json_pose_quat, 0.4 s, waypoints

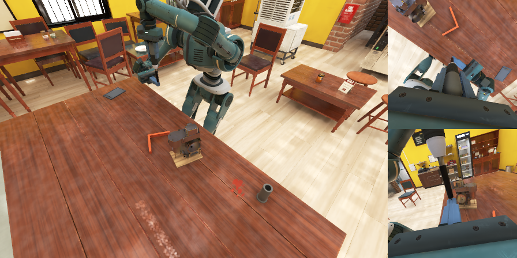R 373 -7 269, 0 99 -10, 100 0 0, 0. L 376 3 430, 1 1 -100, 41 -91 -1, 30. Base. Camera 802 780 766, -48 -53 -70, -75 66 1
{"right": {"position": [0.373, -0.007, 0.269], "rotation": [0.475, -0.526, -0.524, -0.473], "gripper": 0.000}, "left": {"position": [0.376, 0.003, 0.430], "rotation": [0.005, -0.978, -0.210, -0.005], "gripper": 0.030}, "base": [0.000, 0.000, 0.000]}

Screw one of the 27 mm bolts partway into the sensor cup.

{"right": {"position": [0.372, -0.007, 0.269], "rotation": [0.475, -0.525, -0.524, -0.473]}, "left": {"position": [0.376, 0.003, 0.431], "gripper": 0.000}}
